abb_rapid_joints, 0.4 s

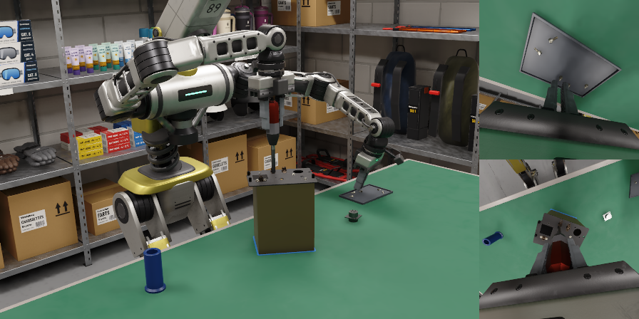R joints 116 10 -91 87 -64 94 -98, 395 23 1080, 0 0 -100, 8 100 0, 33. L joints 55 74 -74 86 -90 90 24, 341 453 787, -32 -7 -94, 23 -97 -1, 8. Torso joints 373. Base. Camera 1397 -947 1420, -73 62 -30, 66 75 -4
T_ROB_R: MoveAbsJ [116.4,10.0,-91.5,86.8,-64.0,94.1,-97.7], vmax, fine, tool0;
T_ROB_R: g_MoveTo 33.1;
T_ROB_L: MoveAbsJ [55.5,74.0,-73.7,85.6,-90.3,90.0,23.8], vmax, fine, tool0;
T_ROB_L: g_MoveTo 8.4;
Set_torso [372.5];
Set_base [0.0,0.0,0.0];

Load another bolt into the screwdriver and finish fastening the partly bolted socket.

T_ROB_R: MoveAbsJ [117.6,9.5,-90.6,85.6,-63.1,95.8,-97.8], vmax, fine, tool0;
T_ROB_R: g_MoveTo 22.8;
T_ROB_L: MoveAbsJ [54.3,73.8,-74.1,85.0,-90.3,88.2,23.5], vmax, fine, tool0;
T_ROB_L: g_MoveTo 9.2;
Set_base [-0.1,0.0,0.0];
